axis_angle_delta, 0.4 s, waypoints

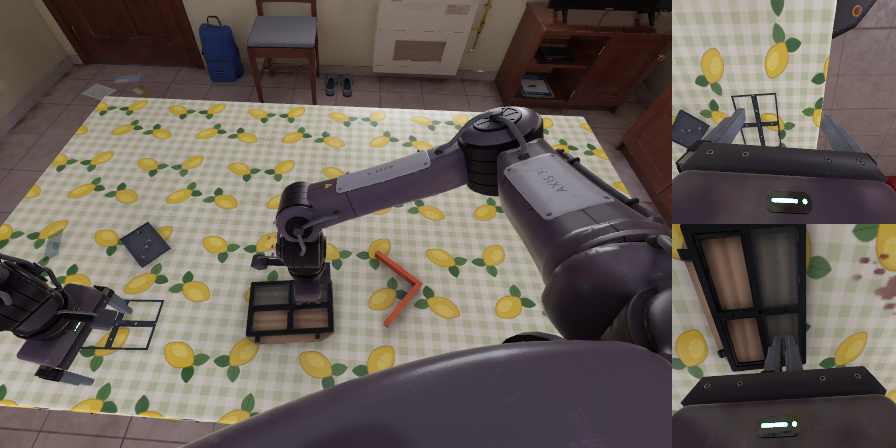R 415 -70 31, 6 -1 -100, 96 -29 6, 5. L 402 300 130, 0 0 -100, -87 50 0, 110. Base. Head -20 55. Camera 124 -23 707, 54 -20 -82, -34 -94 0

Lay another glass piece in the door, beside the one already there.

right position: -0.1 -0.1 -0.3; rotation: 0.23 0.97 0.00 2.8; gripper: 0.5
left position: 0.0 0.0 0.0; rotation: 0.99 -0.15 -0.01 0.1
base: 0.0 0.0 0.0
